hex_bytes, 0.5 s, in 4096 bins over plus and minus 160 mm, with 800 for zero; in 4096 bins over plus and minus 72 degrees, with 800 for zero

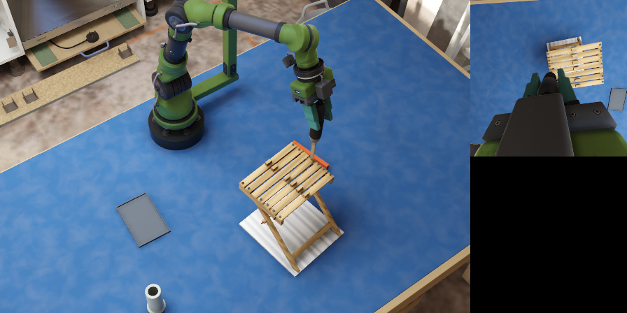R 205 1226 993, 25 92 -29, -73 -1 -68, 33. Camera 1605, 0 81 59, 100 0 0

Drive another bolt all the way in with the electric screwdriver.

7F8806830800800800FEB
